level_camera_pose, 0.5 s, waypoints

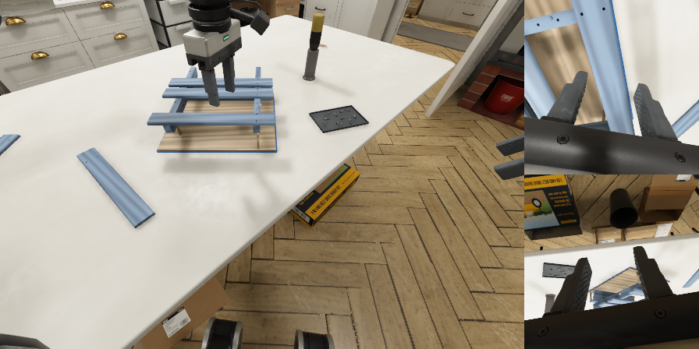R 341 216 218, -40 87 30, -61 0 -79, 47. L -84 242 439, 0 100 0, -43 0 -90, 52. Base. Head 7 49. Camera 400, 0 76 65, 100 0 0
R585554304460587530439500421047 L479561360500600500457500410052 B500500500 E500500

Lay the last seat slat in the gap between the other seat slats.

L467564357500600500418500442052
